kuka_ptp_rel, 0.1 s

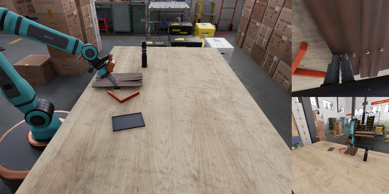R joints -7 -18 137 -14 32 24, 531 27 40, 51 -6 -86, 13 99 0, 6. Base. Camera 601 -898 572, 10 81 -58, 99 -14 -1

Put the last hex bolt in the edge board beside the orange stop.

PTP_REL {A1 -0.18, A2 0.00, A3 0.00, A4 -0.16, A5 0.04, A6 0.29}
GRIP(0.0)
